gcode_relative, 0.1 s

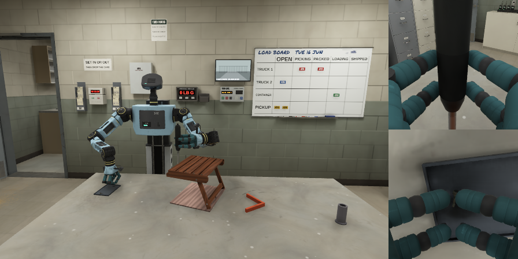R 477 -177 12, 1 7 -100, 97 -24 -1, 3, tips 19 -10 109, 19 10 109, -19 10 109, -19 -10 109. L 673 273 349, 57 -82 0, -82 -57 0, 21, tips 19 19 130, 19 -19 130, -19 -19 130, -19 19 130. Base. Camera 1825 425 625, -98 -6 -18, -6 100 0

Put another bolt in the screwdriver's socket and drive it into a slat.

T1 G91 G1 X-0.8 Y-2.2 Z-0.9 A-0.8 B0.1 C-1.4 S3.6
T2 G91 G1 X0.0 Y0.0 Z0.0 A0.0 B0.0 C0.0 S6.4
